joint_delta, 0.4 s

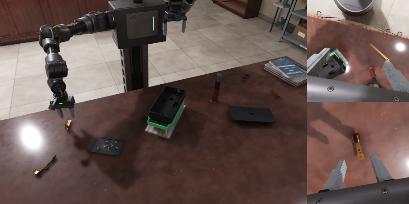R joints 103 57 -124 70 -71 15 -57, 527 -576 67, 0 1 -100, -33 -94 -1, 50. L joints 137 21 -91 121 -78 45 -165, 369 115 375, 0 0 -100, 0 100 0, 110. Torso joints 656. Base. Camera 1543 -465 922, -72 27 -64, 36 93 0

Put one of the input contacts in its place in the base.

R487498502501511492506500
